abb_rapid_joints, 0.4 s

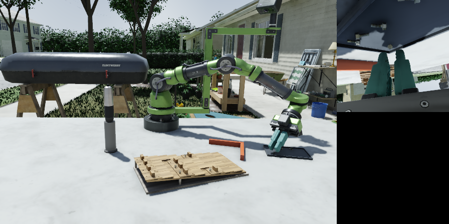R joints -64 67 8 54 -83 109 97, 329 407 30, 48 -57 -66, 76 65 0, 11. Camera 1157 4 359, -97 2 -24, 2 100 1
MoveAbsJ [-63.6,67.4,8.0,53.7,-83.5,108.8,97.3], vmax, fine, tool0;
g_MoveTo 11.5;

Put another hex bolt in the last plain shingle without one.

MoveAbsJ [-64.2,71.3,9.5,49.9,-90.8,114.5,95.0], vmax, fine, tool0;
